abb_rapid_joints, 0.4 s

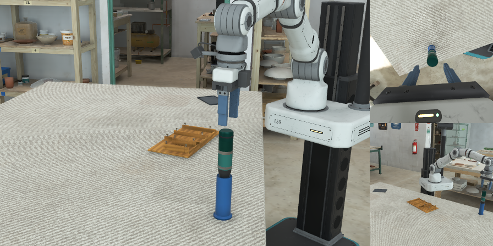R joints -15 50 51 0 80 86, 735 184 1026, 0 -1 -100, -94 -34 1, 63. Torso joints 480. Base. Camera 1557 851 1335, -68 -67 -30, -71 71 1
MoveAbsJ [-15.4,49.6,50.9,-0.4,79.6,85.7], vmax, fine, tool0;
g_MoveTo 62.5;
Set_torso [480.2];
Set_base [0.0,0.0,0.0];

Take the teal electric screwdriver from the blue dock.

MoveAbsJ [-15.5,50.5,49.9,-0.2,79.6,85.2], vmax, fine, tool0;
